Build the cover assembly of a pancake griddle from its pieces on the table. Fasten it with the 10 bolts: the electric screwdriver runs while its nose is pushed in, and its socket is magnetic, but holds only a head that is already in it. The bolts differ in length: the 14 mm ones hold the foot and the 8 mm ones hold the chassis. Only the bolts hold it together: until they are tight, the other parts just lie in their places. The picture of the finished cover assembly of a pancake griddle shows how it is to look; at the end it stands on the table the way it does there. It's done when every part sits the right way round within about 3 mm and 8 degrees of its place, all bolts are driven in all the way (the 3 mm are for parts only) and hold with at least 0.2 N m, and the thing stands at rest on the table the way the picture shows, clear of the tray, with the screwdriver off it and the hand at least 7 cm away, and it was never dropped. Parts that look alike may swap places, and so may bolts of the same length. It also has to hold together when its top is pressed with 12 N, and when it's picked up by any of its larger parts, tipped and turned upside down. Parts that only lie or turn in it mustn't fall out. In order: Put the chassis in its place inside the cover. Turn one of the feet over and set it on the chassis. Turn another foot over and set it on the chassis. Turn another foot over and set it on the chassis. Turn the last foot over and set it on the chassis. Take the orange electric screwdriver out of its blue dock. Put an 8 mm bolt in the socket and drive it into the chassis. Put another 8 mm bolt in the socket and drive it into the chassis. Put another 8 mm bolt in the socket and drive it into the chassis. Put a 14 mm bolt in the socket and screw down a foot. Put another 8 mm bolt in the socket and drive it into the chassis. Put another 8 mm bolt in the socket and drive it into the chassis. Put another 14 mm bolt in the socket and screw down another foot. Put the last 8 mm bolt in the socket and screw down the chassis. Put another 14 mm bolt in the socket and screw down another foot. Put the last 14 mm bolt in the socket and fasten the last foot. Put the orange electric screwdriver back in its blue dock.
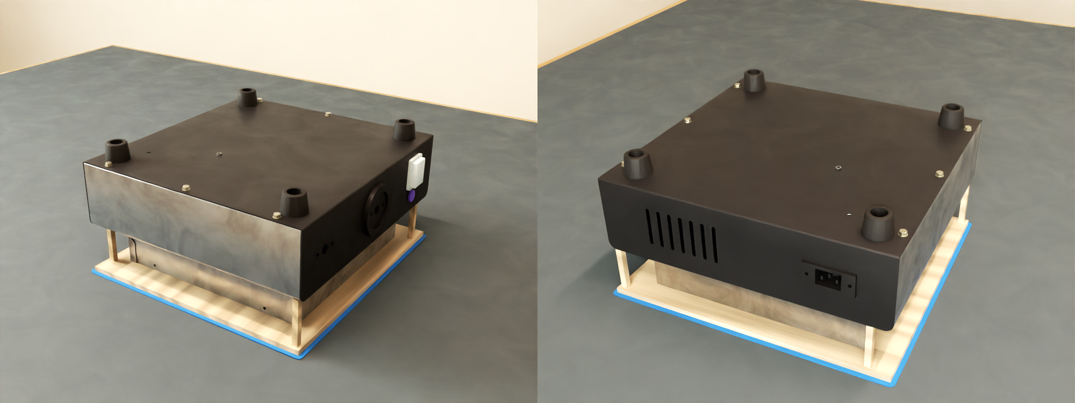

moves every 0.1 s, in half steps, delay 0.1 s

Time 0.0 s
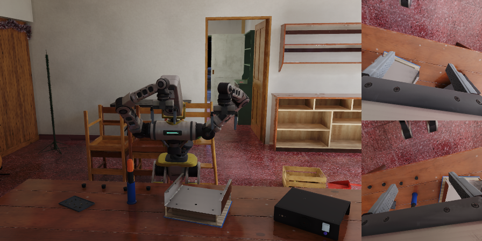C513 R477595660500600500600500491110e417573683 L558600648500600500600500491110e591568708

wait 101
R500496500 L500496500
R500488500e500488500 L500488500e500488500
R500474500e500474500 L500476500e500474500
R500462500e499460499 L500462500e501460501
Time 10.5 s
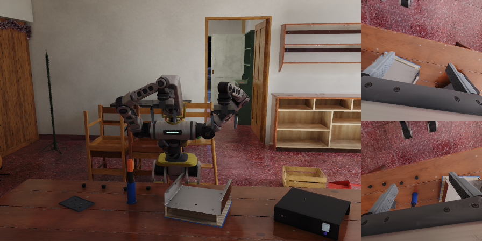C513 R477593660500600500600500491110e417572684 L558598648500600500600500491110e590567708

R500452500e499450499 L500452500e500450500
R500444500e499442499 L500442500e501442499
R500438500e497434497 L500436500e503434500
R500432500e496428496 L500432500e506426500
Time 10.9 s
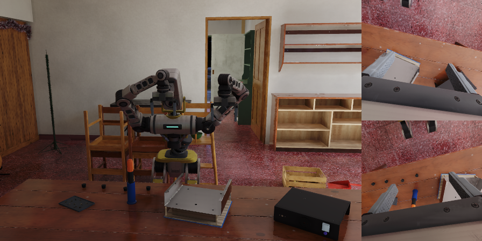C513 R477582660500600500600500491110e418562684 L558587648500600500600500491110e590557708

R500430500e493422493 L500432500e510420499
R500432500e490420487 L500432500e514416497
R500438500e486422480 L500438500e521416496
R501444499e485428473 L499444499e525418494
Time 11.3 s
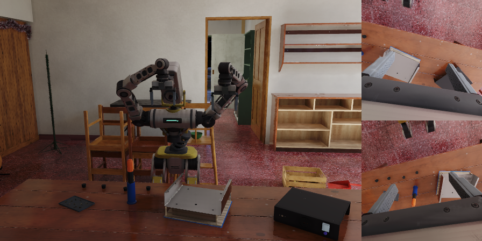C513 R476567660501600500600499491110e419549687 L558572648500600500600500491110e587545708

R503452500e483436469 L499454499e528424494
R503464500e482446467 L500466500e530432496
R500478500e482460467 L500480500e530448496
Re482474473 Le527464496
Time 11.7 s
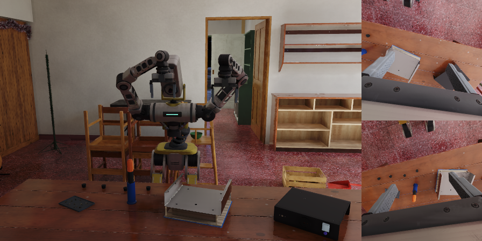C513 R477558660501600500600499491110e419539687 L558563648500600500600500491110e587535708

Re487484482 Le518478496
hold
hold
R500498500 L500498500
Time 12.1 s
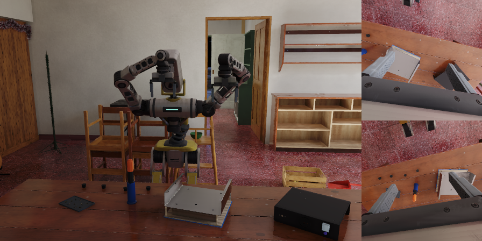C513 R477558660500600500600500491110e417536683 L558563648500600500600500491110e591530708

hold
hold
B499500502
R504498499500498500500 L507500504500498500500 B497500510
R514498500500496500500 L517500511500496500500 B495500522
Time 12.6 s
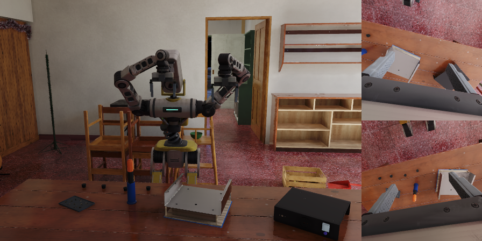C513 R477558660500600500600500491110e417536683 L558563648500600500600500491110e591531708

R525500500500492500500 L530498521500492500500 B491500535
R533500499500490500500 L535498527500490500500 B488499547
R534500500500490500500 L534498531500490500500 B485499557
R531498503500490500500 L528500531500490500500 B484499565
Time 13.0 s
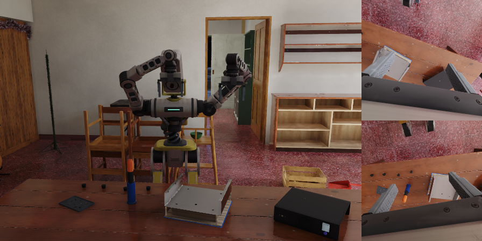C513 R490558663500600500600500506110e428536680 L572563662500600500600500506110e597533725

R525500503500490500500 L524500527500492500500 B482499571
R521500504 L518500524500492500500 B481499575
R516500504499496499500 L511498520 B480499577
R508498503499496499500 L507498513500496500500 B481498577
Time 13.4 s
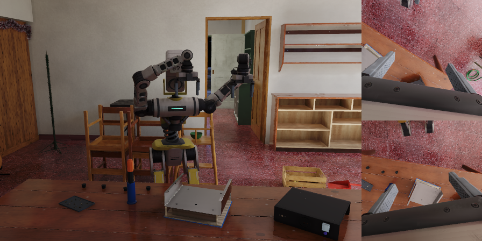C513 R512558674500600501595500532110e448536677 L591563695500600500594500533110e601536761

R503500500 B481498575
R497500497500500500500 L497500497501500499500 B482499571
R494500497500502500500 L496500490501502499500 B484499565
R489500494500504500500 L494500483500504500500 B486499557
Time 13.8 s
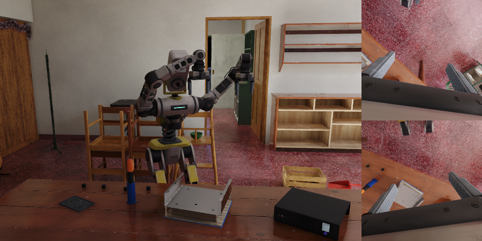C513 R528557689500600500584500554110e465536678 L600563729500600500584500554110e595537795

R482500487500506500500 L493500473500506500500 B488499547
R479500484500508500500 L492498466500508500500 B491500535
R476500484500510500500 L490500462500510500500 B494500523
R475502480500512500500 L490500456500512500500 B498500511
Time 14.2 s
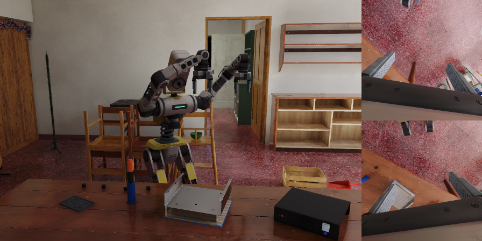C513 R533557699500600500578500563110e472536678 L600563746500600500578500563110e586534811

R475502480500510500500 L490500456500510500500 B503500507
R485500487 L494500472500506500500 B511500514
R501500499501500501500 L501502499500500500500 B520501527
R518500510501494501500 L507502524500494500500 B529501540
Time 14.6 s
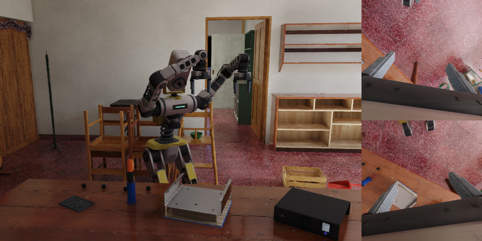C513 R531557696501600500580500560110e471536674 L599563741500600500580500560110e585531807

R525500517500490500500 L508502537500490500500 B537502551
R523500517500490500500 L505500540500490500500 B544502560
R518500516500492500500e514494517 L503498537500492500500 B549503567
R517502514500492500500 L501500530500492500500 B553504573
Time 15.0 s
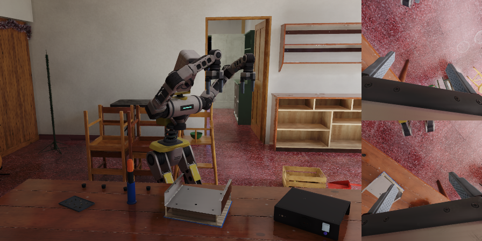C513 R554557695500600500566500575110e498536664 L612563753501600500566500575110e587534815

R513500513500494500500 L498502524501494501500 B555504576
R508500511500496500500 L497500520501496501500 B557504578
R503500506500496500500 L497500511500496500500 B556504578
B554504575
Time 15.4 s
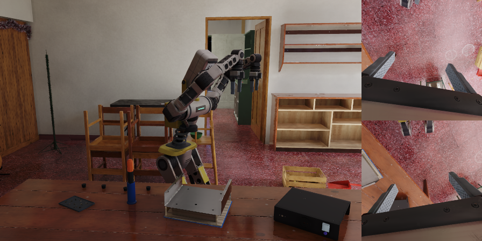C513 R586558698500600500544500590110e538536656 L626563770500600500544500590110e588536824

R500500500500500500500 L501500499500500500500 B551503570
R497500494500504500500 L503498492500504500500 B546503564
R496500487500506500500 L507500482500506500500 B540502555
R493500484500506500500 L510500479500506500500 B533502545
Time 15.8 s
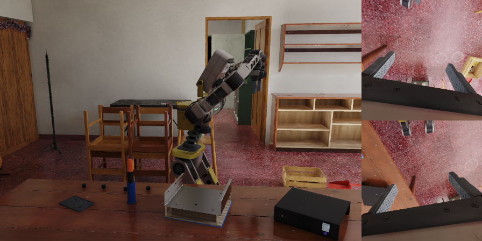C513 R610558704500600500525500597110e575536653 L636563782500600500526500597110e588536828

R492500480499508499500 L513498473500508500500 B525501534
R490500476499510499500 L517498469500510500500 B516500522
R489498472500510500500 L519500465500510500500 B507500509
R489498469500510500500 L519498459501510499500 B504500497
